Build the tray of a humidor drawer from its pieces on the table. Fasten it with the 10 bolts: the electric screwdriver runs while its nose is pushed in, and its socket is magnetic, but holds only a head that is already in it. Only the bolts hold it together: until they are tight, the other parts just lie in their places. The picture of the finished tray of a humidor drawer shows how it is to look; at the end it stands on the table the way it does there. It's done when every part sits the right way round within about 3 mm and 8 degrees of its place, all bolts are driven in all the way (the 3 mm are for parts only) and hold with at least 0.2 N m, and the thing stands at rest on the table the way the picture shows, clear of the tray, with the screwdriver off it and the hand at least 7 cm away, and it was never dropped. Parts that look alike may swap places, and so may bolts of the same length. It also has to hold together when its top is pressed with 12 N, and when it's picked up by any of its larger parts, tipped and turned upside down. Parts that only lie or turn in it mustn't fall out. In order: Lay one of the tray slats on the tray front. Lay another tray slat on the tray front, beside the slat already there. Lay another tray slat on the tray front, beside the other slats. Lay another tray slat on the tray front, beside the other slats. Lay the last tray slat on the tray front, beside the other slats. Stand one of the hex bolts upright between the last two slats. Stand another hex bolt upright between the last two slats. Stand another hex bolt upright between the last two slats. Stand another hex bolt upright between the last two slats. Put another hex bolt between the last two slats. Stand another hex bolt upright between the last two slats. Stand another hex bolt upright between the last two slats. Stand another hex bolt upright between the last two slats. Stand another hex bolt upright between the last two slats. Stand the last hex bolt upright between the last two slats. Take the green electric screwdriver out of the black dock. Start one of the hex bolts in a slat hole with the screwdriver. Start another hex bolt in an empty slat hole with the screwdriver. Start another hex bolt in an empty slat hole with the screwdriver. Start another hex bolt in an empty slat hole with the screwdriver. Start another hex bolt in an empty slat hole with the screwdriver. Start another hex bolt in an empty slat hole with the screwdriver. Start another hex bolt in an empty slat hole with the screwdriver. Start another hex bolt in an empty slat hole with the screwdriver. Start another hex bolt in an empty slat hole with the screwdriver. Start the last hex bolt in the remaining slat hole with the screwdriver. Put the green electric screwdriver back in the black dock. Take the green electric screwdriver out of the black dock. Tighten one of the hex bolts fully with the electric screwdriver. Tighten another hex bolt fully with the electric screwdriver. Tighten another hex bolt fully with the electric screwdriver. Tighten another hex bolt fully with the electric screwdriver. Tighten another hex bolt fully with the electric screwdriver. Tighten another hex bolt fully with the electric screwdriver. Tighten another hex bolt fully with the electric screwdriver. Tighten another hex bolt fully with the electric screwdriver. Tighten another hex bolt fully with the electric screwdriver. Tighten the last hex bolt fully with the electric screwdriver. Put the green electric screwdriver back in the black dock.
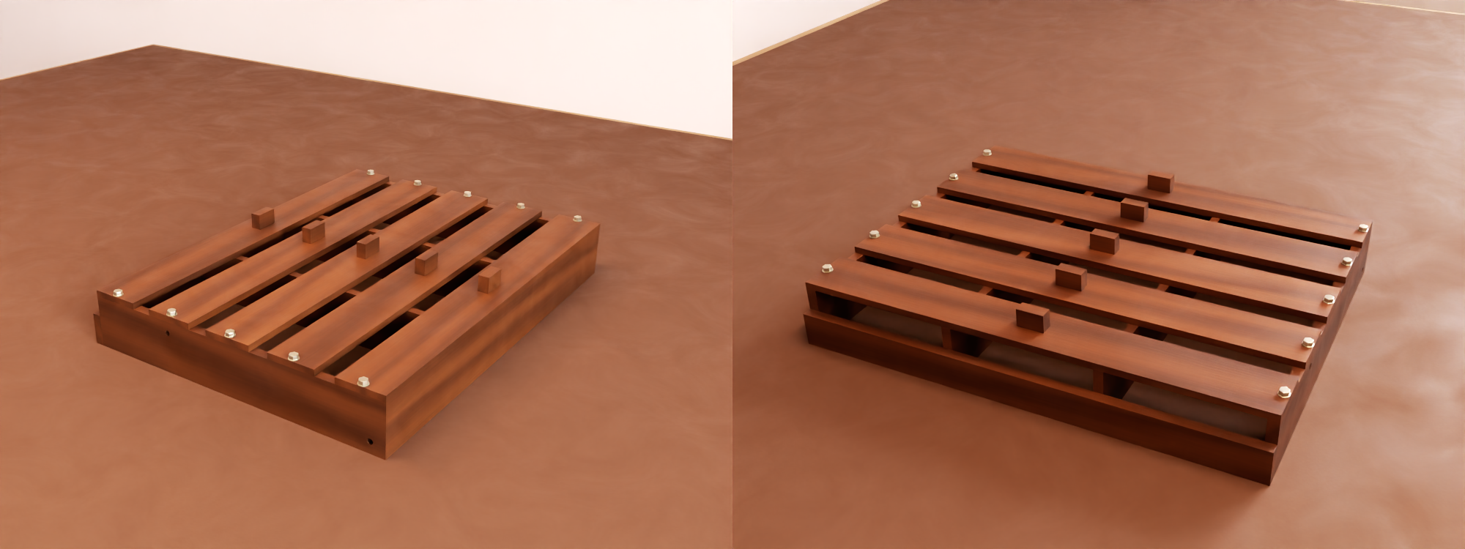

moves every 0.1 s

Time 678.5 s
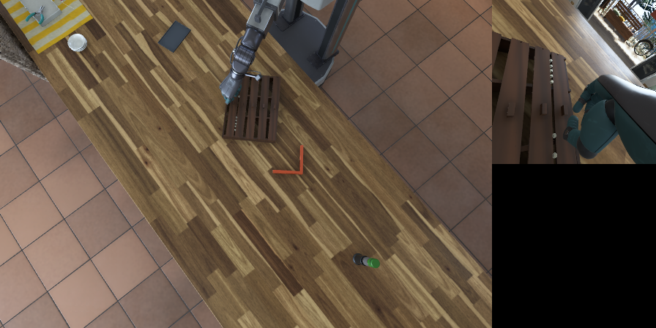C578 R480839401504600505439506421000t518537604i519559604m506536586r492532579l482532570e504781444

R493498495497475501500
R493499494497475501500
R492500494497476501500
R493501495498477500500
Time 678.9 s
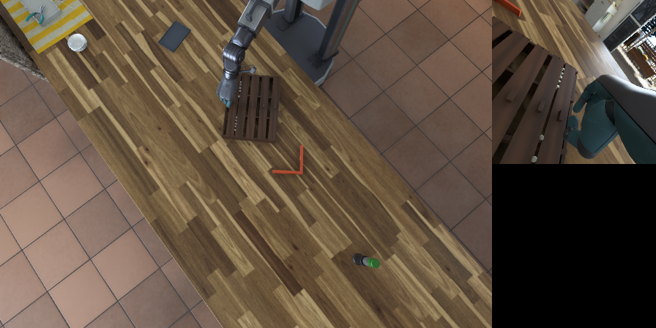C578 R477838398500600502470502405000t518537604i519559604m506536586r492532579l482532570e495782446

R494503496498479500500
R494506496498483500500
R496509498498490500500
R497511500
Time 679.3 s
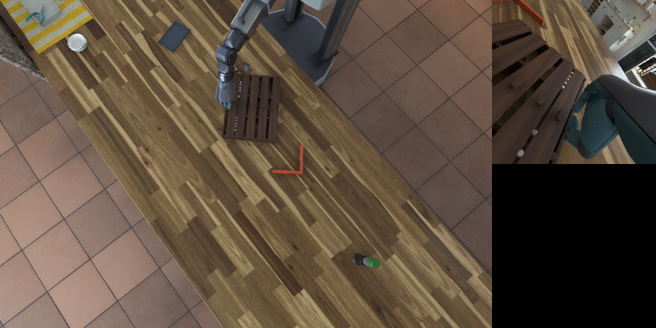C578 R475841397499600500490499400000t518537604i519559604m506536586r492532579l482532570e488785445

R498508501
hold
hold
R499500500
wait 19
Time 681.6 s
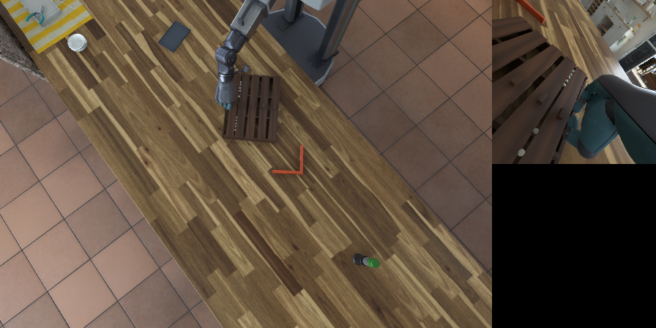C578 R475843397499600499490499401000t518537604i519559604m506536586r492532579l482532570e488787445

R499504501
R499508501501499499500
R499509500
R499507500500500500500
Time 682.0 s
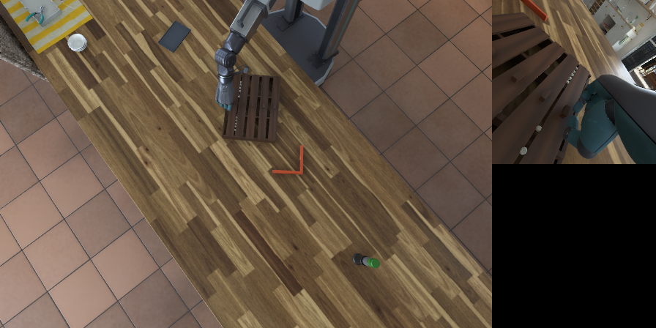C578 R475846397500600500491500400000t518537604i519559604m506536586r492532579l482532570e487789445

R501503500
R502500500
R502500500
R500500500
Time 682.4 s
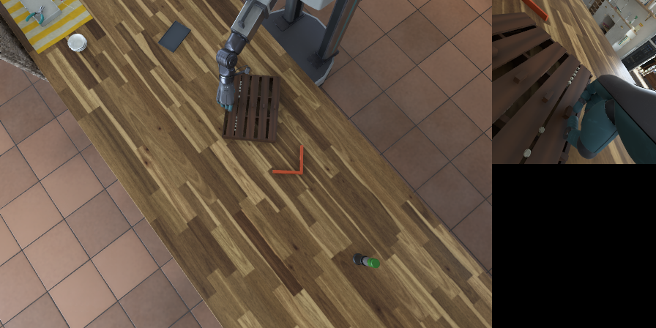C578 R476846397500600500490500400000t518537604i519559604m506536586r492532579l482532570e488790445

hold
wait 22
R500500500
hold
hold
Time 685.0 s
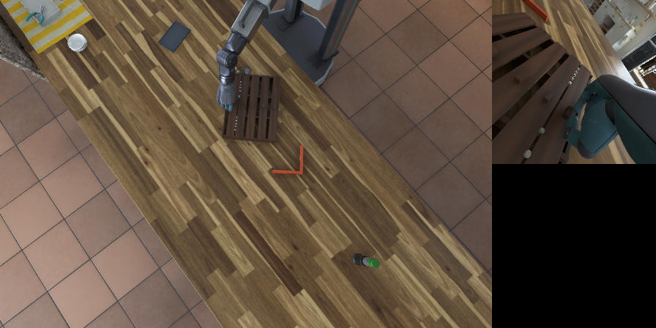C578 R476846396500600500490500400000t518537604i519559604m506536586r492532579l482532571e488790444

hold
hold
hold
hold
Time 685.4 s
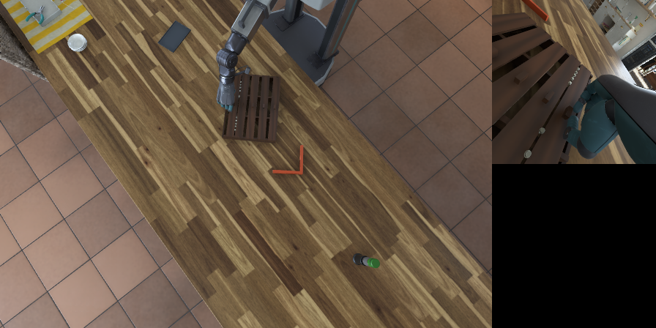C578 R476847396500600500490500400000t518537604i519559604m506536586r492532578l482532571e488790445

hold
hold
hold
hold
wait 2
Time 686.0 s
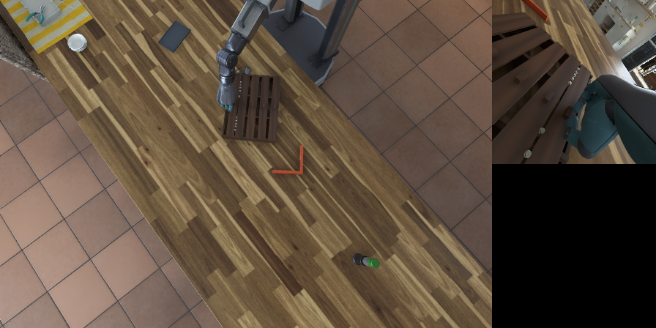C578 R476847396500600500490500400000t518537604i519559604m506536586r492532578l482532571e488790444

hold
hold
hold
hold
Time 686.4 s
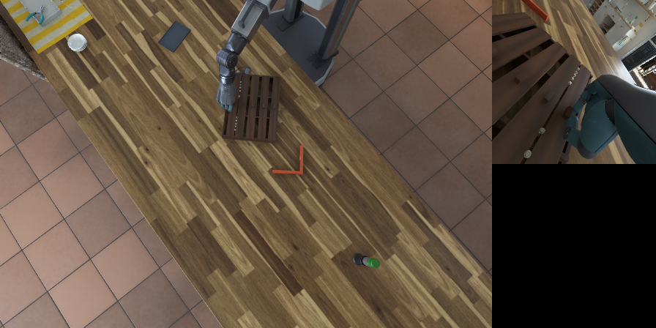C578 R476847396500600500490500400000t518537604i519559604m506536586r492532578l482532571e488790445

hold
hold
hold
hold
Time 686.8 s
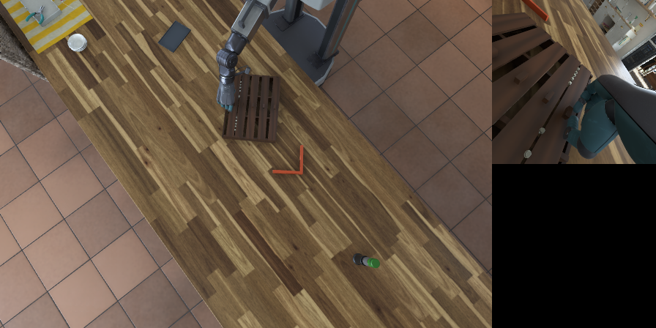C578 R476847396500600500490500400000t518537604i519559604m506536586r492532578l482532571e488790444

hold
hold
hold
hold
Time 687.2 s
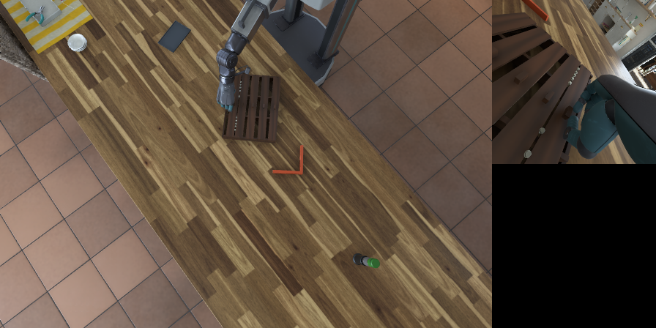C578 R476847396500600500490500400000t518537604i519559604m506536586r492532578l482532571e488790444

hold
hold
hold
hold
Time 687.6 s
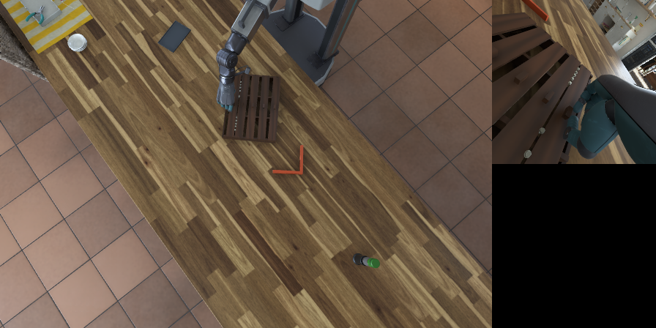C578 R476847396500600500490500400000t518537604i519559604m506536586r492532578l482532571e488790444

hold
hold
hold
hold
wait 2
